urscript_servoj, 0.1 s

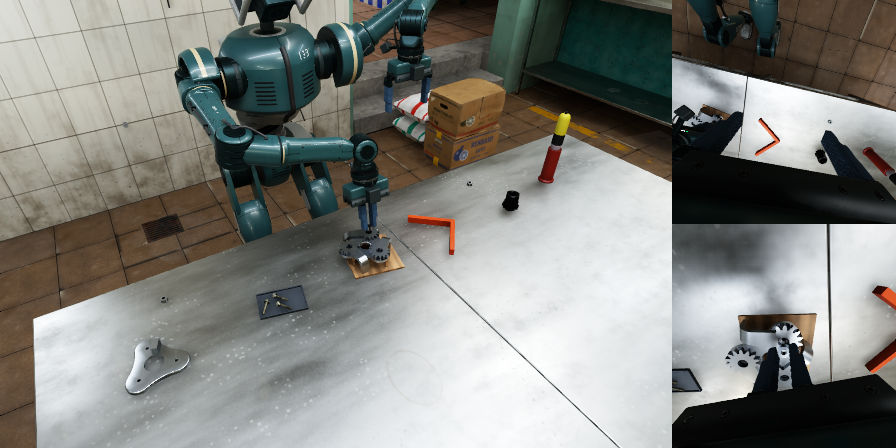R joints 82 4 -97 81 -106 80 -101, 478 50 77, 17 -1 -99, 1 100 0, 16. L joints -12 122 30 129 -56 82 -132, 312 276 298, 0 0 -100, 0 100 0, 110. Torso joints 356. Base. Camera 1256 -461 806, -70 37 -62, 49 87 -3
servoj([1.4374, 0.0777, -1.6865, 1.4123, -1.8581, 1.3949, -1.7573]) # right
rq_move(219) # right
servoj([-0.2032, 2.1215, 0.5268, 2.2529, -0.9793, 1.4373, -2.2973]) # left
rq_move(0) # left
set_torso([0.356])
set_base([0.000, 0.000, 0.0000])

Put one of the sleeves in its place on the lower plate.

servoj([1.4341, 0.0759, -1.6884, 1.4055, -1.8600, 1.3910, -1.7612]) # right
rq_move(255) # right
set_base([0.000, 0.000, -0.0001])
